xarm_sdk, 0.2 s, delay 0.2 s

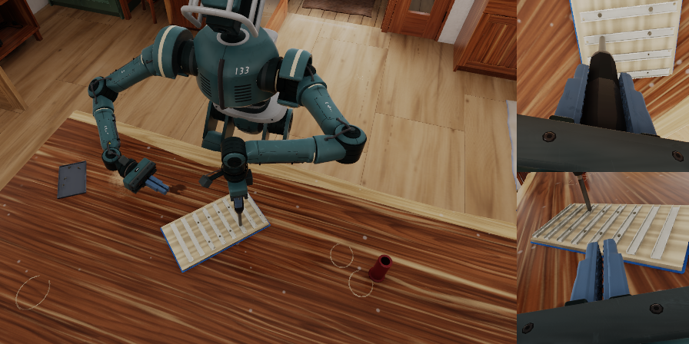R 432 -108 85, 17 97 -17, 98 -17 1, 4. L 440 154 168, 1 0 -100, -86 -50 -1, 28. Base. Camera 978 407 1072, -57 -20 -80, -32 95 -1
right.set_servo_cartesian([431.9, -108.3, 85.1, 177.1, -80.2, 82.8])
right.set_gripper_position(30)
left.set_servo_cartesian([440.2, 154.2, 168.1, -179.5, -0.5, -59.8])
left.set_gripper_position(220)
base.move(0.0, 0.0, 0.0)

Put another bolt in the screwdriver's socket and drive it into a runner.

right.set_servo_cartesian([432.3, -108.0, 84.9, 177.3, -80.1, 82.6])
right.set_gripper_position(54)
left.set_servo_cartesian([439.5, 155.4, 161.4, -179.8, 0.0, -59.8])
left.set_gripper_position(0)
base.move(0.0, -0.1, 0.0)
